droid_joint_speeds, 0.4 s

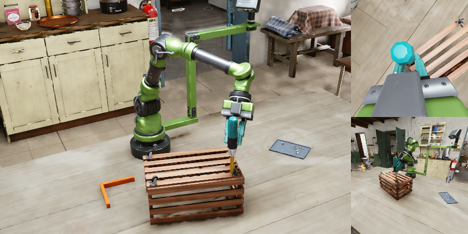R joints -5 23 28 84 -74 86 65, 490 101 269, 42 -43 -80, -71 -71 0, 29. Camera 1514 -548 981, -81 36 -46, 42 90 -4

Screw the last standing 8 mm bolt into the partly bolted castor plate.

[0.00, 0.00, 0.00, 0.00, 0.00, 0.00, 0.00, 1.00]
